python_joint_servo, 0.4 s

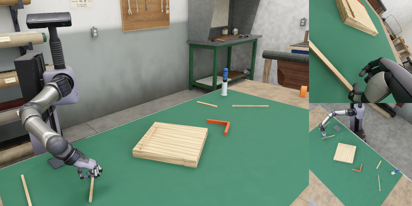R joints 103 111 72 59 -58 -63 -64, 253 -662 39, 1 0 -100, 100 3 1, 10, tips 15 23 90, 15 55 92, 5 37 62, -8 34 56. Torso joints 665. Base. Camera 416 -1473 654, 12 92 -37, 99 -14 -4
arm.servo_j([1.800, 1.939, 1.261, 1.022, -1.013, -1.098, -1.110])
arm.gripper.move(0.010)
arm.move_thumb(0.015, 0.023, 0.090)
arm.move_index(0.015, 0.055, 0.092)
arm.move_middle(0.005, 0.037, 0.062)
arm.move_ring(-0.008, 0.034, 0.056)
torso.move(0.665)
base.move(0.000, 0.000, 0.000)

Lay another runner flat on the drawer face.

arm.servo_j([1.830, 1.934, 1.170, 1.004, -0.967, -1.054, -1.154])
